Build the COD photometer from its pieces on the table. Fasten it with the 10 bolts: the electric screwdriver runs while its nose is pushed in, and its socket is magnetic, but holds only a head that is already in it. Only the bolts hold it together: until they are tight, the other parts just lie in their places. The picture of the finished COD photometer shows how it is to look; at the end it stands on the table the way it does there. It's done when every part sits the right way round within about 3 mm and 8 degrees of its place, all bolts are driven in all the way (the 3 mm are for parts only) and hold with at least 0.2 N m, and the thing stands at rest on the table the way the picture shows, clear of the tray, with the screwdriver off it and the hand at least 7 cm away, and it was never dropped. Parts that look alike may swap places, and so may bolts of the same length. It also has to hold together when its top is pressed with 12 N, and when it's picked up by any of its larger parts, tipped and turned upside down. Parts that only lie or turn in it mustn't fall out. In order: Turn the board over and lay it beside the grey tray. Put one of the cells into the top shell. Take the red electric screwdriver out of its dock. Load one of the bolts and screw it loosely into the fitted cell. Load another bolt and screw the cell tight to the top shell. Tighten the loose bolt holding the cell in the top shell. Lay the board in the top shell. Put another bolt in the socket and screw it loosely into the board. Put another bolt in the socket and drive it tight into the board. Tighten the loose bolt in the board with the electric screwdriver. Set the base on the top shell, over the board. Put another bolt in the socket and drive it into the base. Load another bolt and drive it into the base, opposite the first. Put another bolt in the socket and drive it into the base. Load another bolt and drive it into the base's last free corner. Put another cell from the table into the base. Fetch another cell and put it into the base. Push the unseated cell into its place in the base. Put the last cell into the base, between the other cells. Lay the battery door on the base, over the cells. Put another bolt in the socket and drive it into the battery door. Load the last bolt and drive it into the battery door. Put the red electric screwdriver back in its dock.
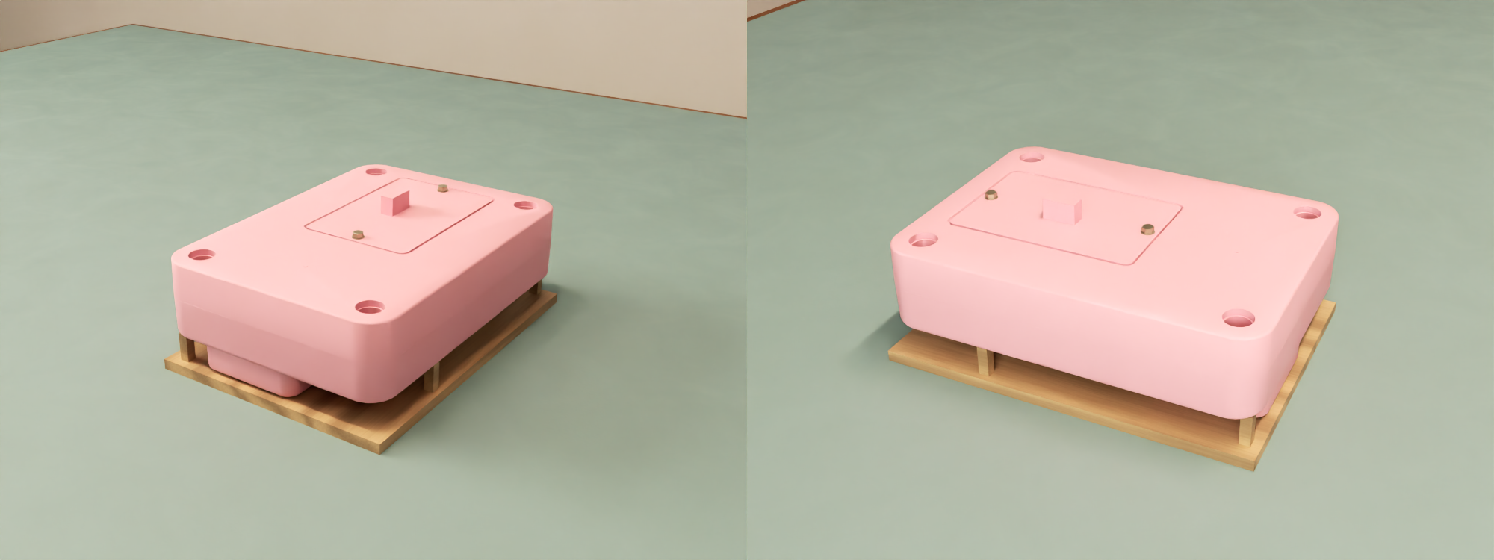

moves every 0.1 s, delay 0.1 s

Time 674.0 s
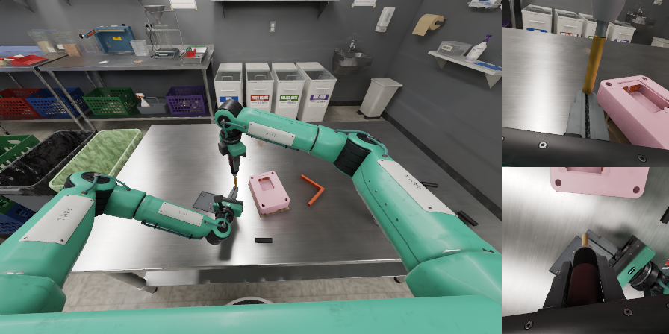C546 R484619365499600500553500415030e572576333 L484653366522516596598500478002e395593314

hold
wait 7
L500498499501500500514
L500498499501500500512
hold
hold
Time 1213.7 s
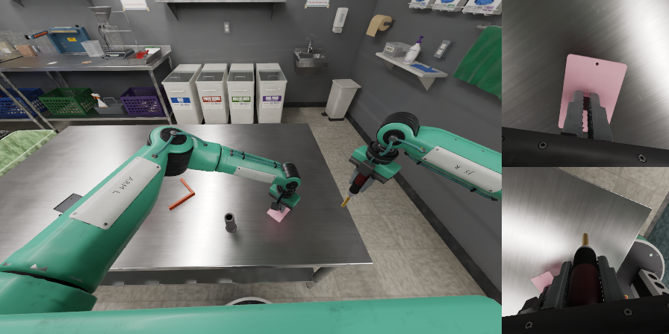C546 R588614338499600499553500415030e654571273 L532664348500600500435500576007e449568330

L489489521501538500500
L489489522500538500500e495498500
L489491520500538500500
L489491521501538500500
L488492520501538500500
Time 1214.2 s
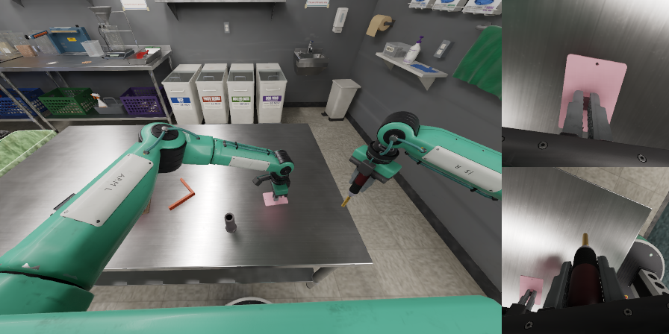C546 R588614338499600499553500415030e654571273 L526660359500600500498500600007e445568331

L488490520501538500500e496499501
L488490520500538500500
L489490520500538500500
L489490520500539500500e499500500
L489490519501538500500
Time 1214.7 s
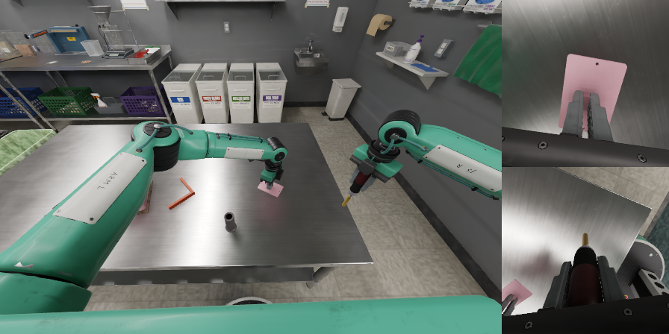C546 R588613338499600499553500415030e654571273 L520654370500600499563500578007e442566331

L489489520501537500500
L489490520501536500500e502501499
Re499498501 L491492516500530500500
L493493510500521500500
L496497504500512500500
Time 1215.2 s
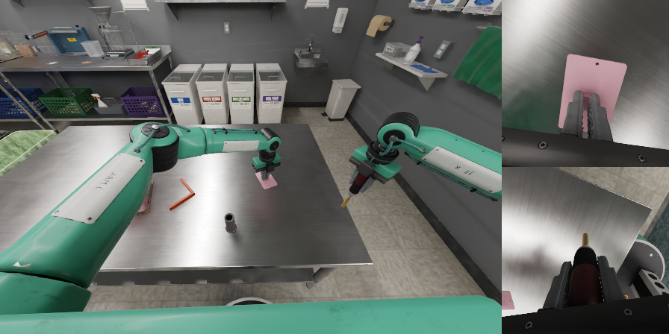C546 R589614338499600499553500415030e654571273 L516651379500600499595500532007e442567331

hold
hold
hold
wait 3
B500503500
B500509500
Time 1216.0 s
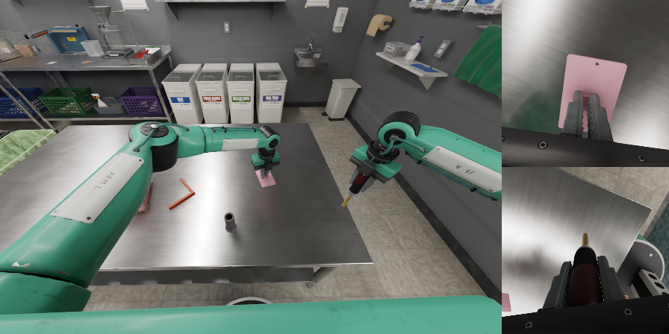C546 R588614338499600499553500415030e654571273 L515651380500600500596500528007e441567331

B500516500
B500523500
B500531501
B500538501
B500543501
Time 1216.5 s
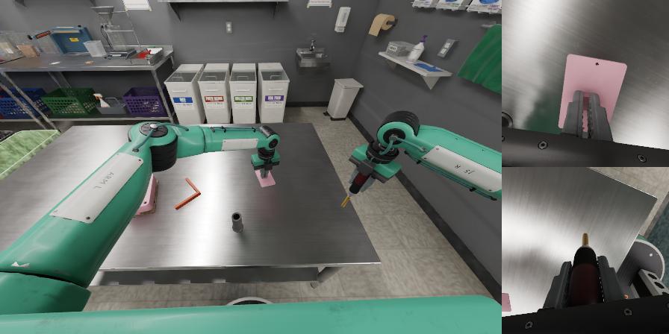C546 R588614338499600499553500415030e651571273 L515651380500600500596500528007e438567331

B501549501
B501554501
B500559501
B500564501
B500567501
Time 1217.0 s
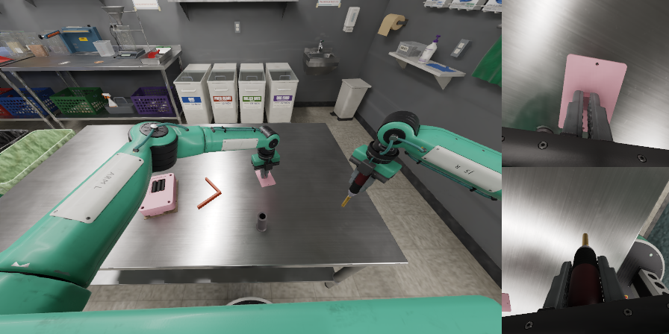C546 R588614338499600499553500415030e650571273 L515651380500600500596500528007e437567330

L499498499 B501571501
B500572501
B500574501
B500576502
B501575502
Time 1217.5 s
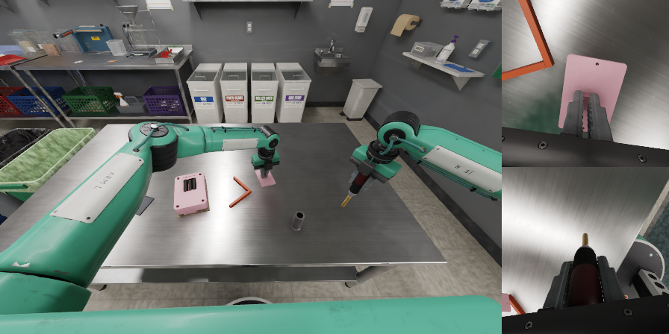C546 R588614338499600499553500415030e650571273 L515651380500600500596500528007e437567331

B501574501
B501574501
B500573501
B500569502
B500566501
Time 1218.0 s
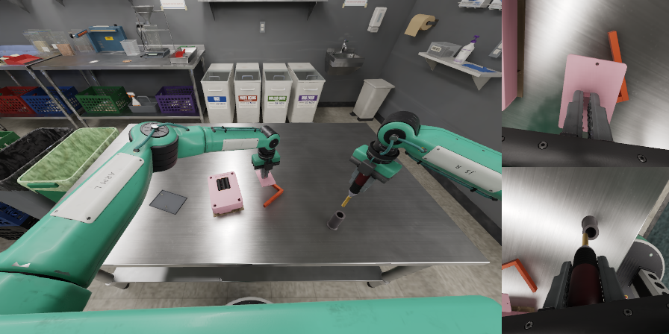C546 R589614338499600499553500415030e651571273 L516651380500600500596500528007e438567330

B500562501
B500557501
B501552501
B501547501
B500542501
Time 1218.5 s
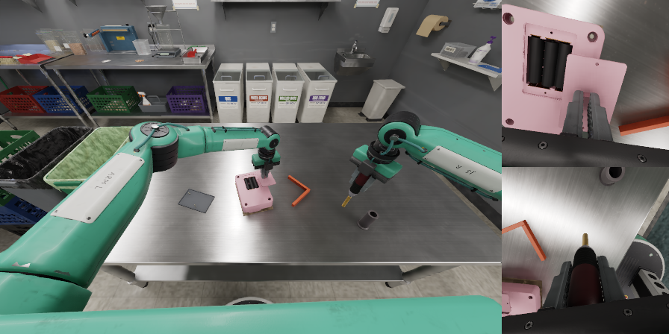C546 R589614338499600499553500415030e652571273 L516651380500600500596500528007e440567331

B500535501
B500528500
B500520500
B500513500
B500507500
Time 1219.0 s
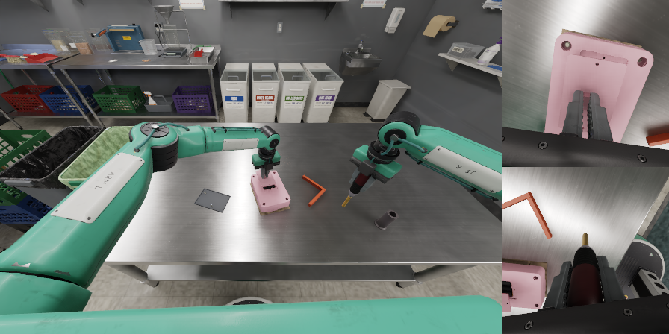C546 R589614338499600499553500415030e655571273 L516651380500600500596500528007e442567331

hold
hold
hold
hold
hold
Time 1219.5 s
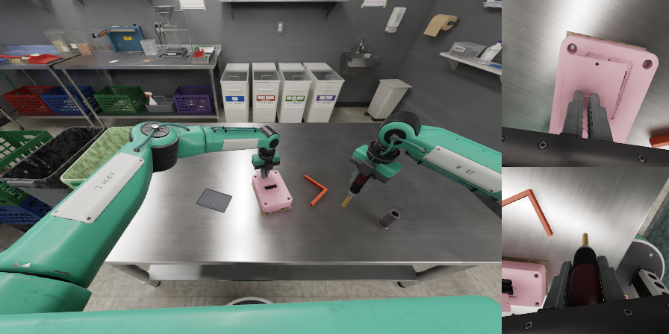C546 R589614338499600499553500415030e654571273 L515651380500600500596500528007e441567331

hold
hold
hold
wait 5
L501501499
L506507500500501500500
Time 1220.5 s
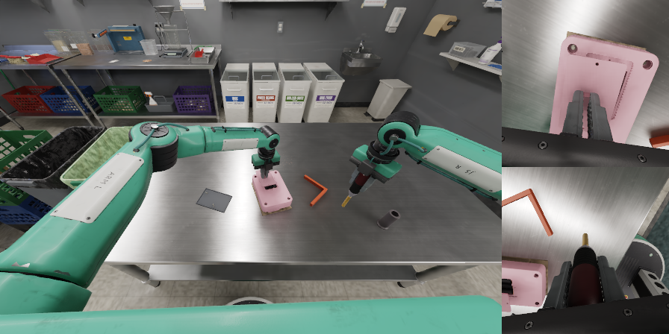C546 R588614338499600499553500415030e654571273 L515651380500600500596500528007e442567331

L511513500500502500500
L511515500501503500500
L509513499
L504506499
hold
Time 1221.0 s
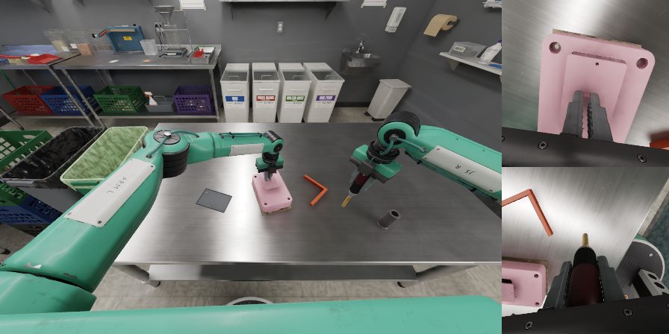C546 R588614338499600499553500415030e654571273 L520657381500600500597500525007e448572330

hold
hold
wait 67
L499500499501500499500
L499501500503500497500
L499503501504500497500
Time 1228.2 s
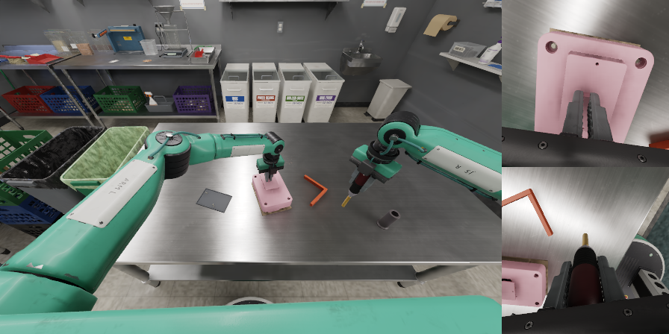C546 R588614338499600499553500415030e654571273 L521658381501600501597499525007e447572330

L499504501503500497500
L500504500502500498500
L500503499
L500502497
L499501497
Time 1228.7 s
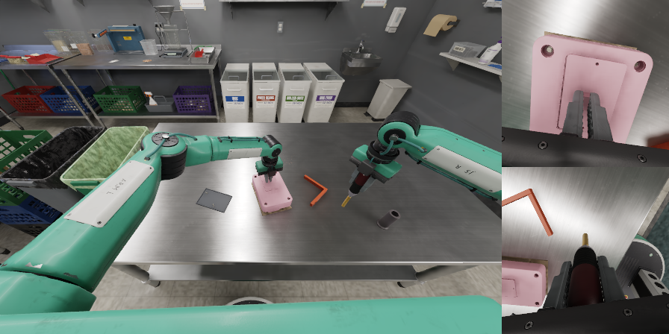C546 R588614338499600499553500415030e654571273 L521660381504600505597495525007e445573330

L498500497
L497500497
L497500497500500500500
L498501497498500502500
L499502497497500503500
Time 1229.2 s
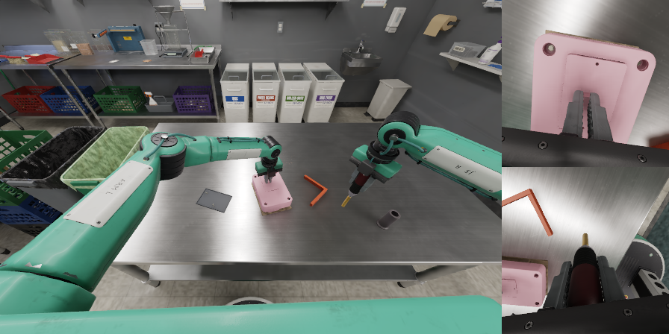C546 R588614338499600499553500415030e654571273 L520660381504600505597495526007e445574330

L499502498496500503500
L499502498497500503500
hold
L499501498499500501515
L499501498499500501511
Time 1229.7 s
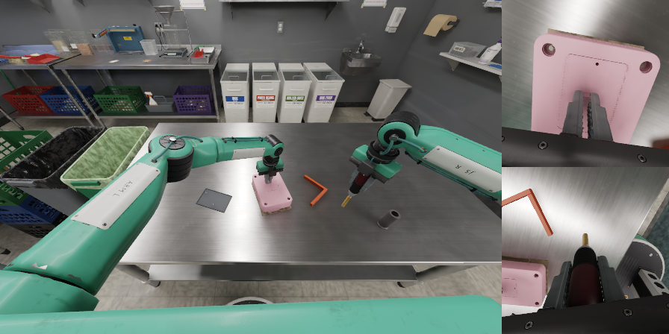C546 R588614338499600499553500415030e654571273 L521661381499600500597501526007e449575329

hold
L499499499
hold
hold
hold
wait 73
